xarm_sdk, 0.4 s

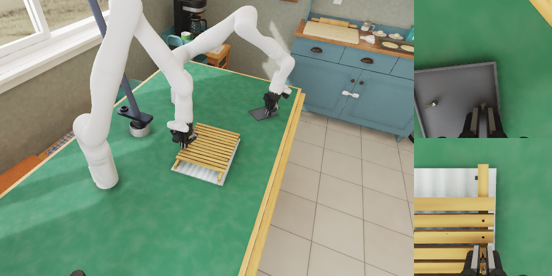R 285 -56 79, 0 0 -100, -100 -7 0, 7. L 572 445 29, -4 -3 -100, 69 -72 0, 8. Camera 678 -801 889, -26 69 -67, 92 40 5
right.set_servo_cartesian([285.4, -56.4, 79.4, 179.9, -0.1, -85.7])
right.set_gripper_position(66)
left.set_servo_cartesian([572.1, 445.2, 28.6, -179.7, 2.7, 43.8])
left.set_gripper_position(79)

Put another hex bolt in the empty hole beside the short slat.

right.set_servo_cartesian([285.5, -56.2, 75.1, 179.9, -0.1, -85.7])
right.set_gripper_position(70)
left.set_servo_cartesian([572.1, 445.2, 26.6, -179.7, 2.8, 43.8])
left.set_gripper_position(2)
